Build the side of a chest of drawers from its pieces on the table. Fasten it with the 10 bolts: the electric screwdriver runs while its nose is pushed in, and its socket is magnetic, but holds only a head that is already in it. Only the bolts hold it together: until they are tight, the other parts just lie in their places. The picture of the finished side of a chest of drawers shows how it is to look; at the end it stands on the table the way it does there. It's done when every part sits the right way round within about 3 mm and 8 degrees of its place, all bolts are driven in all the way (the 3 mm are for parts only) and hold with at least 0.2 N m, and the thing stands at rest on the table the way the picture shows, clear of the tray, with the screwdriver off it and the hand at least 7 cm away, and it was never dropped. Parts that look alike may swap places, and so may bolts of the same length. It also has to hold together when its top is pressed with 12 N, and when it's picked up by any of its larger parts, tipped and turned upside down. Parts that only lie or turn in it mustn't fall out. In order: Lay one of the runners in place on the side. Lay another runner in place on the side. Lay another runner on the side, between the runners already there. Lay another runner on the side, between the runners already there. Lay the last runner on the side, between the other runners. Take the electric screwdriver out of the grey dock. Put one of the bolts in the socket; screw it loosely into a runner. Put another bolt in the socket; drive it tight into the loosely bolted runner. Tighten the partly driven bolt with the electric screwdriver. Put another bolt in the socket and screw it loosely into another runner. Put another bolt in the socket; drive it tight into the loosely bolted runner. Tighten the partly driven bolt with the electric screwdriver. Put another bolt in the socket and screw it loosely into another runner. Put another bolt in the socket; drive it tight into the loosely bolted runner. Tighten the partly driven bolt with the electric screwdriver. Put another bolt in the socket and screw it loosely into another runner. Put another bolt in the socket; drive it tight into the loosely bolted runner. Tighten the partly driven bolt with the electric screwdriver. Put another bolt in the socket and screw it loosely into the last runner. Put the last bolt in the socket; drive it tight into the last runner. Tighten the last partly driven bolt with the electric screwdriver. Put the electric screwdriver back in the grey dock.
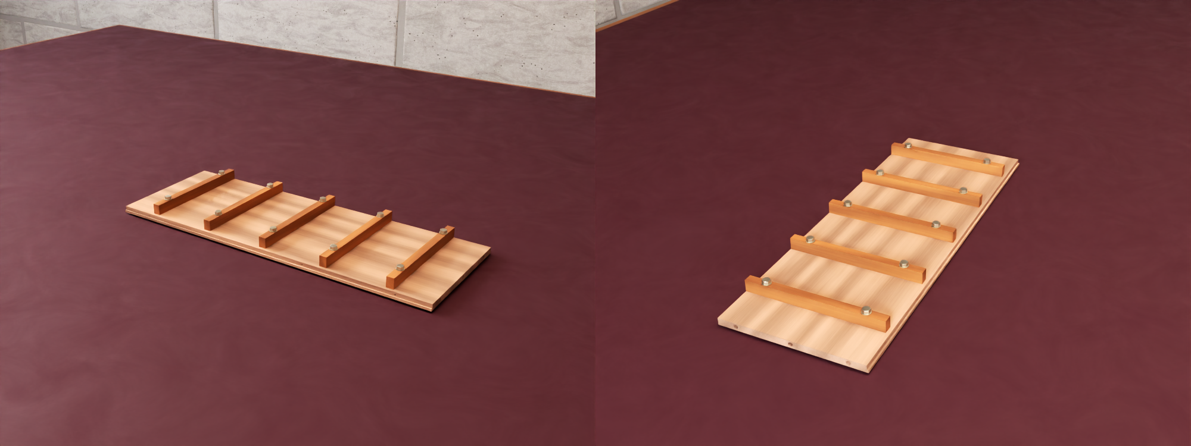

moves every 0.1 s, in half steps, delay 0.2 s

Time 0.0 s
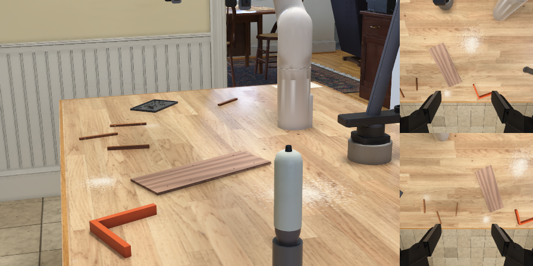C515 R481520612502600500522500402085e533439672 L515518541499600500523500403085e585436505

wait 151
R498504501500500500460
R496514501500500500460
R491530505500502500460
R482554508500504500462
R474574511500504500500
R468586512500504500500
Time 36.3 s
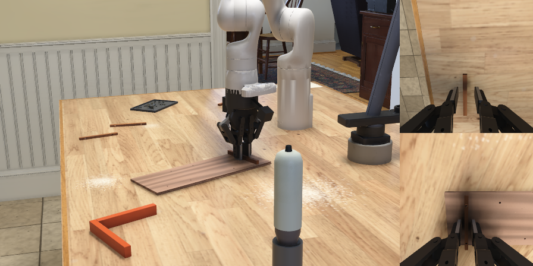C515 R519607591501600499418500442017e521454622 L583601389501600500480500598030e570463440

L497516499
L500510500
hold
hold
L500498500500500500470
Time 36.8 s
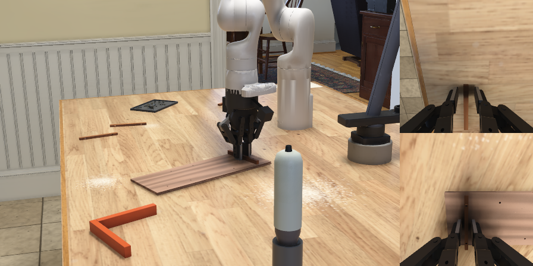C515 R519607591501600499418500442017e521454622 L580607388501600500480500598030e569467437

hold
hold
hold
hold
L500502500
hold
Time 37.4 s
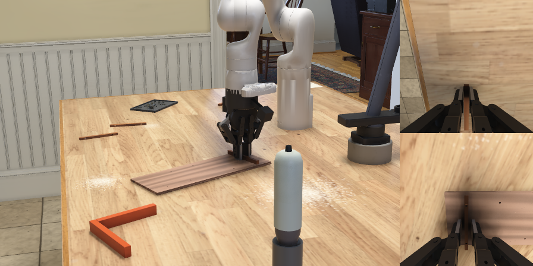C515 R519607591501600499418500442017e521454622 L580607388501600500480500598009e569466437

hold
hold
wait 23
L499492503
L497480505
L492458513
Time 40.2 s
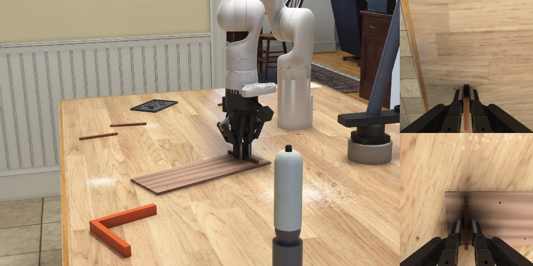C515 R519607591501600499418500442017e521454622 L580607388501600500480500598009e569467437

L488442527502500499500
L485444551504498501500e491458557
L485462578509494501500
R500492500 L485480595511494503500
R500480500 L485484602513494502500
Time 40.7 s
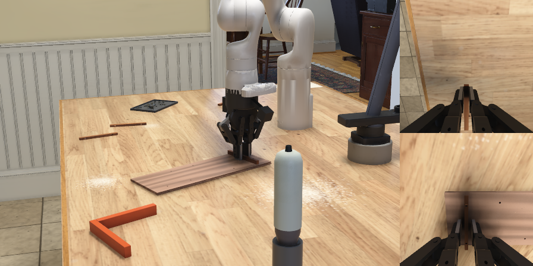C515 R519607591501600499418500442017e521454622 L578595397500600502479498598009e568459447

R499464496501504497500 L486490607515492501500
R498454494503510495500 L486490607514492504500
R494456487506518492500 L487492609514492504500
R492468482508526487500 L485490608514492504500
R492476475508532485500 L480490605514492504500e503480543
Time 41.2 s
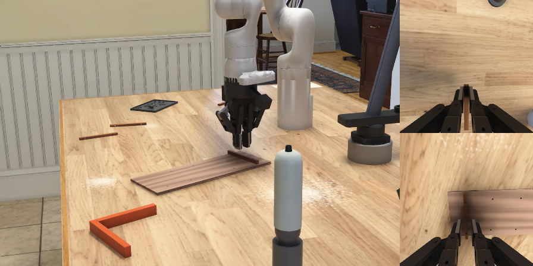C515 R519600591502600499417501445017e522451628 L574592422497599512473487595009e570450460

R492480475507534483500 L469488598514492504500
R490480476507534483500 L454488591514492504500
R491480478506534481507 L437486584514492506500
R491480478505534482500e477512499 L427488580514492506500
R490480476503534482500 L422488576514492506500
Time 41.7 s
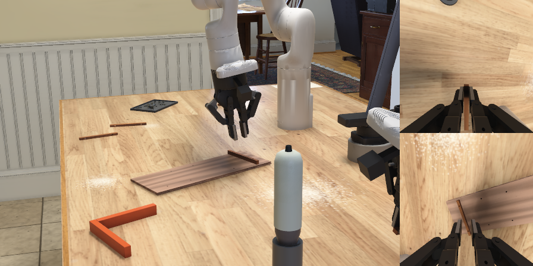C515 R517592585517598503405518474017e517453630 L565589451491596525466474590009e571445471

R490482476501532483500 L421490574514492506500
R490482476501532483500 L423488573515492508500
R492480475500534481500 L423486573515490508500
R492480475498534482500 L420486572513490508500
R490480476496534482500 L421488574513492508500
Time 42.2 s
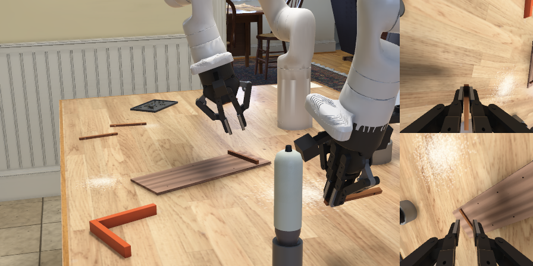C515 R515586578533594497406533504024e511456631 L544586472485592536461460583009e568443479

R492478475496532482500 L421488574513492508500
R488478477494532483500 L421488574513490508500
R490480476493534483500 L421486574514490510500
R489480474493534483500 L421486574514490510500
R491478473493532483500 L421488574512490511500e473506515
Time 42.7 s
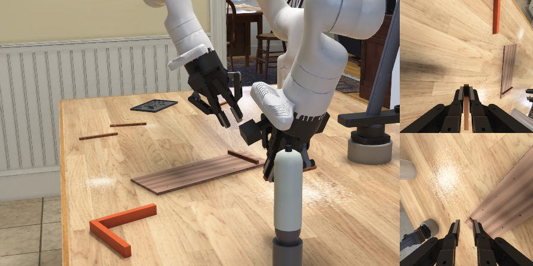C515 R513581572544589484416546528024e505458635 L525583490477587545457450575009e564443483

R489478474491532484500 L420488572511490509500
R488480477489534487500 L418488571511490509500
R488480477489534487500 L418486571512492511500
R488478475487534487500 L422488571512492511500
R491484473488530489500 L431488560511492509500
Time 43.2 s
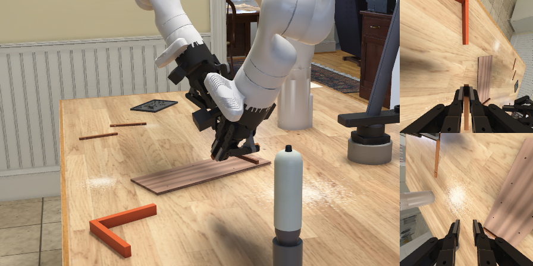C515 R510575564547579461438561549024e501458642 L502580512466578553455438564009e557445488

R496494468489528491500 L445490550509492508500
R507518458491520492500 L459492534506494506500
R517544448494510496500 L473496521504496505500
R524554446 L485498507
R522550451
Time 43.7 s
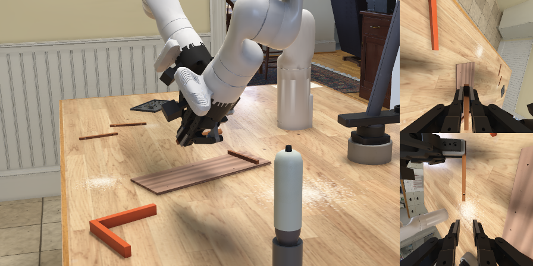C515 R509575555542571444457570556024e498459647 L487577526459572556456430556009e550448490

R514538466
R510524478 L497500499
R505510488
L500500500
hold
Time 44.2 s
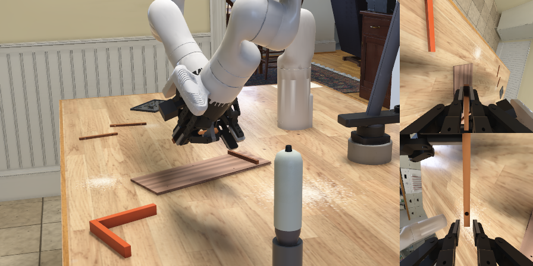C515 R513585545542570443457571556024e491468638 L486577527457571556456429555009e550448490

hold
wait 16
R499498503
R496494506
R491486511
R487476517
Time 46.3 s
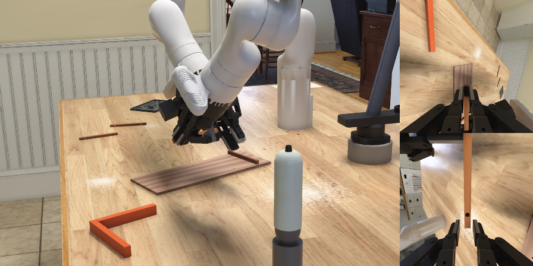C515 R513585545542570443457571556024e491468638 L486577527457571556456429556009e550448490

R482470523 L510496497499502503500
R481468525 L525492494496506506500
R479468526 L544486488493512511500
R476468524 L560480483490520514500
R476472516 L560478483487524517500
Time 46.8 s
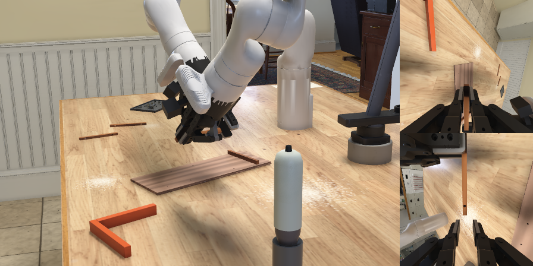C515 R510579549542570443457571556024e494463643 L488577526457571556458429557009e552447490

R472480503 L553482487485526519500
R472490490 L535488491482530523500e534488493
R474498483 L515494495479534526500e524496477
R475502481 L504500499478538528500e515500468
R474500479 L500500500476538531500e511504463
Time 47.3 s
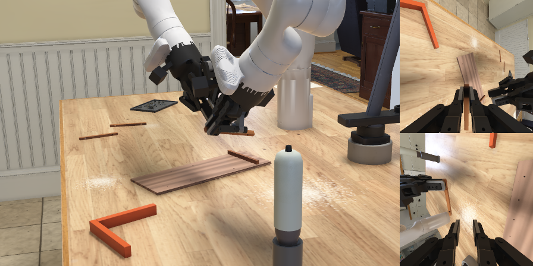C515 R502572552542570443457571556024e496461646 L502571522457571556485433573009e564442490

R477500482 L500500500476540531500e512504460
R480500483 L500500500476540531500e514506460
R478500484 L499500498478538530500e514508458
R478502484 L500502500478538530500e515510455
R480500483 L500500500476540531500e516512451
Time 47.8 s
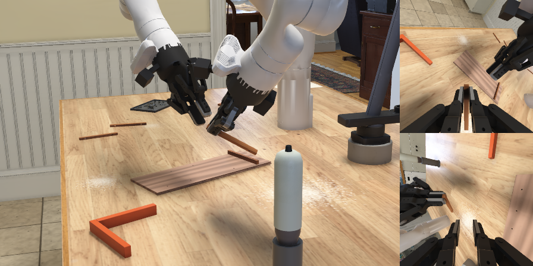C515 R496572547542570443457571556024e493464642 L502571523457571556531454583009e568443480

R480500483 L500500500477540533500e517514448
R480500483 L500500500475542533500e519518441
R483502487 L500500500473544534500e520524432
R486500488 L500500500474544536500e520530426
R489500491 L500500500474546536500e518536420
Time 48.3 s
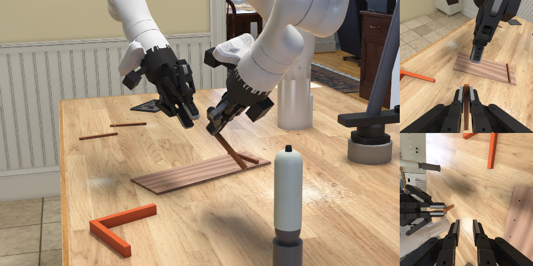C515 R490572543542570443457571556024e491468638 L502571523457571556570487570009e572446467

R492500494 L500500500474546536500
R494500496 L497498499472544536500e511528450
L500500500469550541500
L500500500465558547500
L501500502465560547500
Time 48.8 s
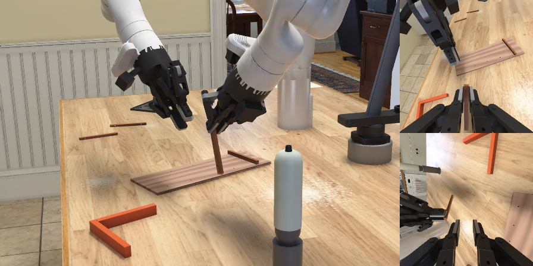C515 R487572541542570443457571556024e490470637 L502570523457571555590529532009e577454449

L501500502465556543500
L500506513470548537500
L500512532478536528500
L501516550483528520500
L501518556483524520500
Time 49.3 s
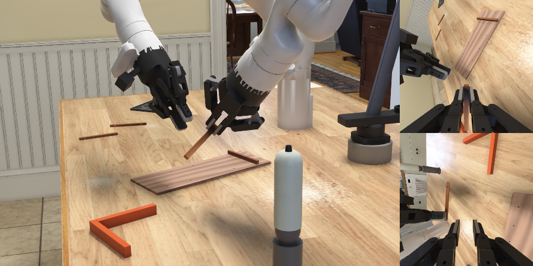C515 R487572541542570443457571556024e490470637 L503570525456571555571565473009e577460442

L502518552485522519500e434518509
L502514544488518514500
L501510535491516511500
L502506525494510508500
L501504510497504503500
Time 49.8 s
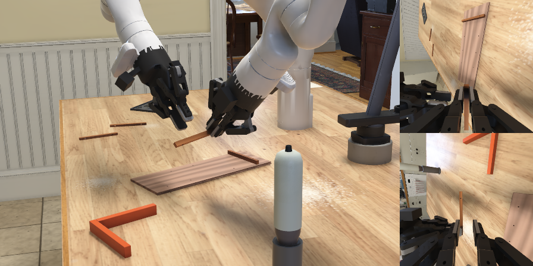C515 R487572541542570443457571556024e490470637 L503575538456571555550571449009e561465442

L501502504498502501500
hold
hold
hold
hold
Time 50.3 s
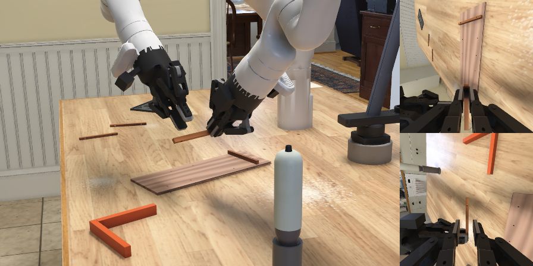C515 R487572541542570443457571556024e490470637 L503576541456571555544571445009e557465444

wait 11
R501502497
R503504497
R506510494
R509516489
R510520486
R508518487
R506512492
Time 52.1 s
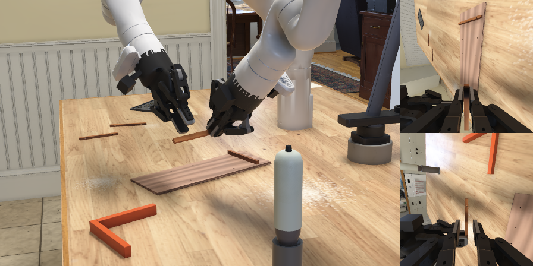C515 R488574539542570443457571556024e489471635 L503576541456571555544571445009e557465445

R504508494
R501504497
hold
R500500500
R500500500500500500476
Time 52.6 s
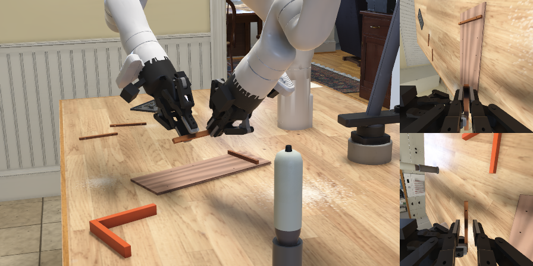C515 R490577537542570443457571556024e488472633 L503576541456571555544571445009e557465445

hold
hold
hold
hold
hold
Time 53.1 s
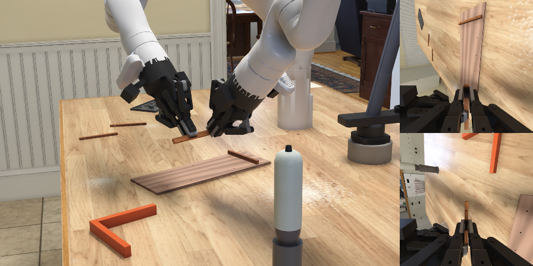C515 R490577537542570443457571556006e488473633 L503576541456571555544571445009e557465444

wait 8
L500500500500500500514
L500500500500500500513
hold
hold
hold
hold
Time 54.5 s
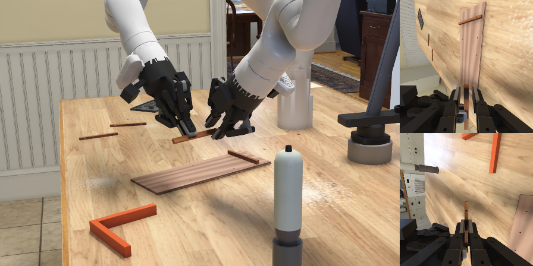C515 R490578537542570443457571556005e488473634 L503576541456571555544571445022e557465445

L500498500
L504492494
L510482486
R497496503 L519470473
R494492508503496501500 L525458460497502499500
R488490514504492505500 L524458452492502494500e609446530
R488492516506486504500 L522466451489500491500
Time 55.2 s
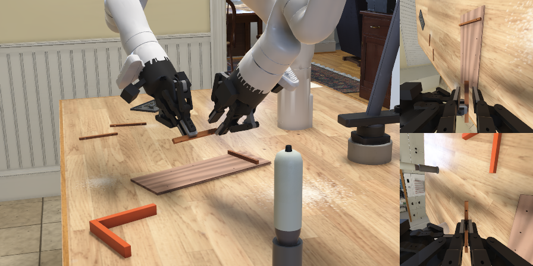C515 R490577537542570443457571556005e488472634 L505572538456571555544570445022e566461445

R488498514508480506500 L524472438481500485500
R493506511511474509500 L522478426475500481500
R493514511510470511500 L516484438477500480500
R491516511510468511500 L510488453480500483500
R489516512511468513500 L508492466486500488500
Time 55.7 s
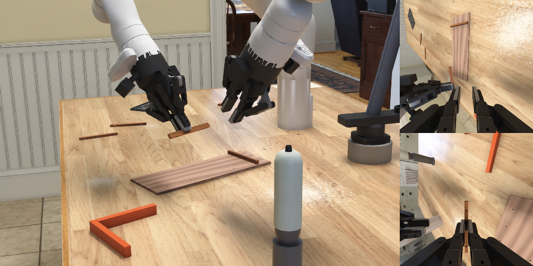C515 R487576541546576454445565553005e489473630 L511564525463581546550559436022e590448457

R490516509511468513500 L503496478491500492500
R492516509509468514500 L502498487494500496500
R492516509509468514500
R490514509507468517500
R489516510506466517500
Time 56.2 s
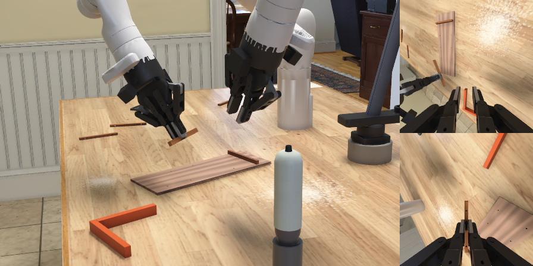C515 R484580544547584473426554540005e489480620 L513562517471589536555546431022e593442468

R489516510503468516500
R490516509505468515500
R490516509504468518500
R490514509501468516500
R487512511501468516500
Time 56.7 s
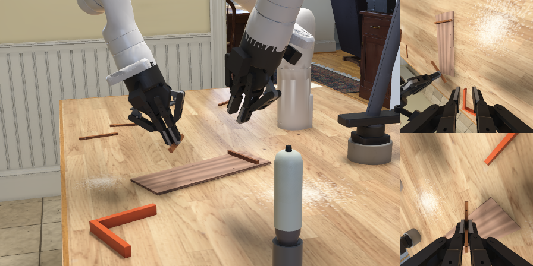C515 R481584547539592492409540515005e492483612 L513562516471589535555545430022e593442468

R489512510501468516500
R490514509499468517500
R489514510497470518500
R490514508495470516500
R490512508495468516500
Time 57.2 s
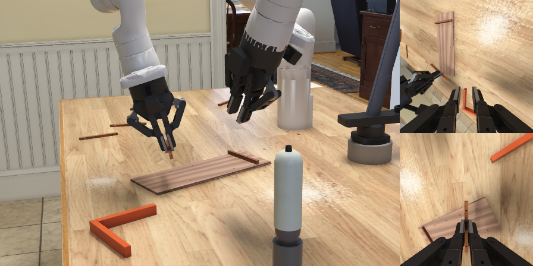C515 R478588550525597502404525486005e496482609 L513562516471589535555545430022e593442468

R489512510495468516500
R490514509495468516500
R490514508492470515500
R492518507494472513500
R492526507495478510500
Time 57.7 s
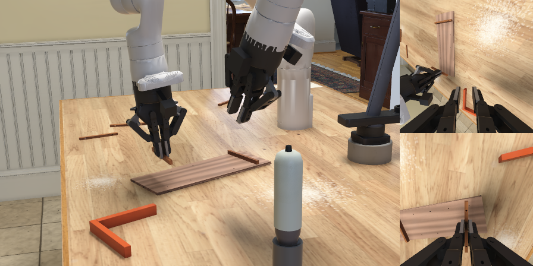C515 R475592553510600503410510457005e500476610 L513562516471589535555546430022e593442468

R495532504496486506500
R497534505497492503500
R497526503
R498514501
hold
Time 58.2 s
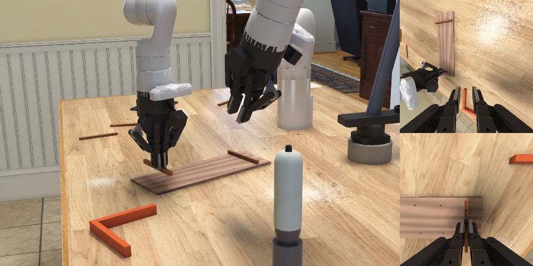C515 R473600554502600499419501442005e500475612 L513562516471589536555546430022e593442468

hold
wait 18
R500502500
R500504500
R498508501
R499512503
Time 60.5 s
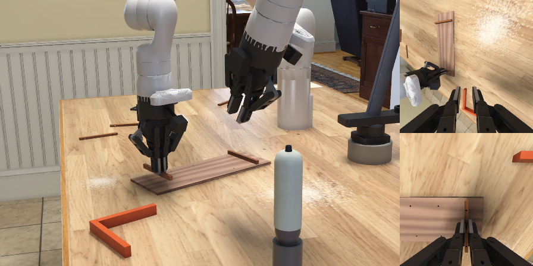C515 R473601554502600499419500442005e500476612 L513562516471589535555546430022e593442468

R499516503
R499514503
R500512500
R500508500
R502506499
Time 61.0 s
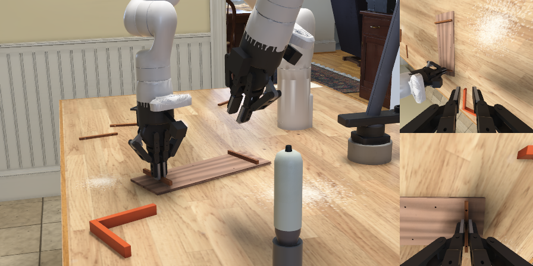C515 R473605555502600499419501442005e499477611 L513562516471589535555546430022e593442468

R500504500
R500504500500500500514
R500504500500500500511
hold
hold
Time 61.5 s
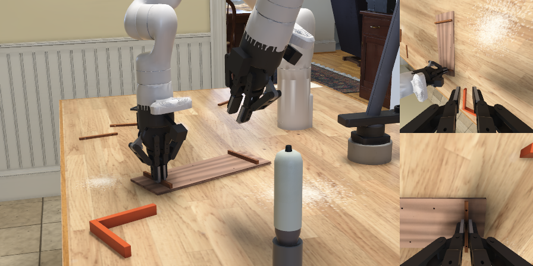C515 R473606555502600499419501442005e499478610 L513562516471589535555546430022e593442468

hold
hold
hold
hold
hold
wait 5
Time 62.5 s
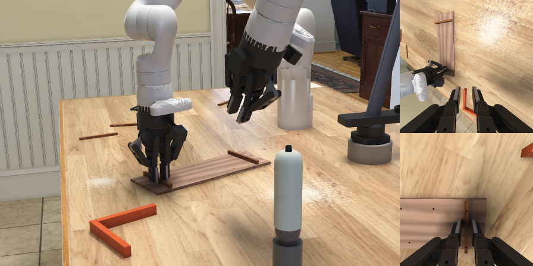C515 R473606555502600499419501442017e498478610 L513562516471589535555546430022e593442468

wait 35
R500498500
R500488500
R498474501
R496452506
R494436513500502500500
R485432526500508500500
R479446538500514500500
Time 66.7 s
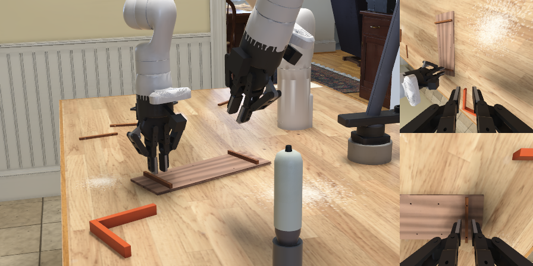C515 R472599556501600499419500442017e500475612 L513562516471589535555546430022e593442468

R471470554502522499500e508472531
R470486556500530500500
R467496561500536500500
R466498564500536500513
R467500561500536500500
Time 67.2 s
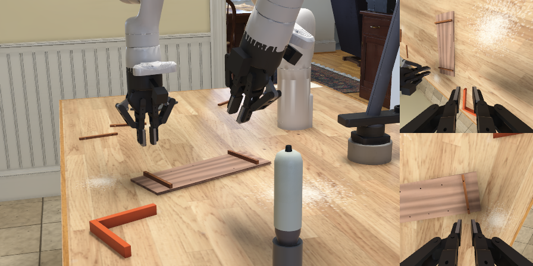C515 R467589566501600498410500456017e502466621 L513562516471589535555546430022e593442468

R465500562500536500500
R466500564502536499500
R465498562500536500500
R467500561500536500500
R467500561500536500500
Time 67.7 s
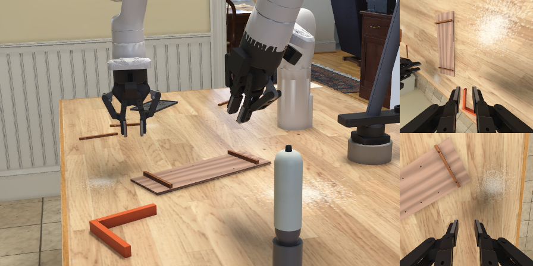C515 R457588584500600499400500492030e501463629 L513562516471589536555546430022e593442468

R467498561500534500500
R466500564500534500500
R467500561500536500500
R467500561500536500500
R467500561500536500500
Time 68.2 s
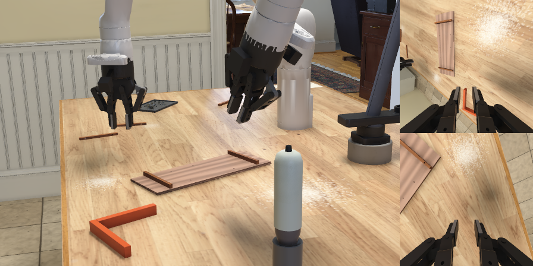C515 R449588599500600498402500522030e499461636 L513562516471589535555546430022e593442468

R468500563500536500500
R467500561500536500500
R466500564500536500500
R467500561500534500500
R468500563500534500500
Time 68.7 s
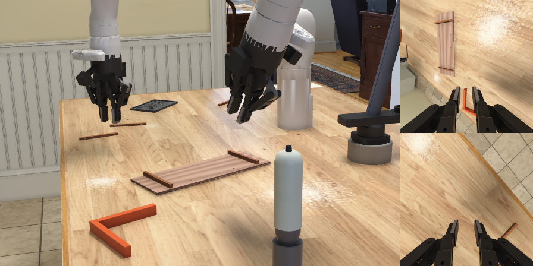C515 R439588618499600498417500556030e497461642 L513562516471589535555546430022e593442468

R469502560500536500500
R468502563500536500500
R467504561500534500500
R465506562500534500500
R469522559502526499500
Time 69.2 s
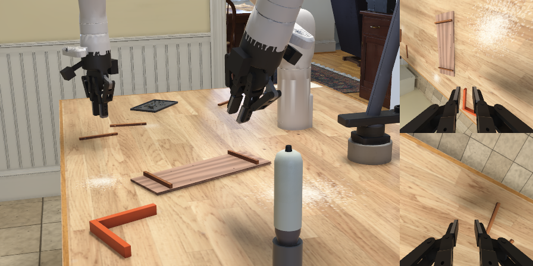C515 R430589634499600499441500580030e493463648 L513562516471589535555546430022e593442468

R471534554500518500500
R479548545500510500500
R480546536
R488536521
R492522515
